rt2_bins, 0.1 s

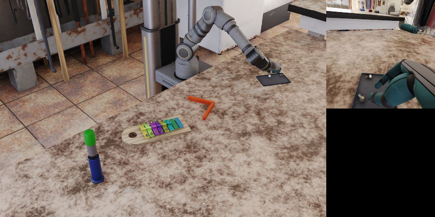R 490 183 53, -39 48 -78, 77 63 0, 5, tips 13 26 105, 13 51 106, 5 37 62. Base. Camera 1352 -1253 967, -63 52 -58, 65 76 -3

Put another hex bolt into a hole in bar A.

0 125 126 128 127 128 113 239 128 128 128 128 128 128 128 128 128 128 128 128
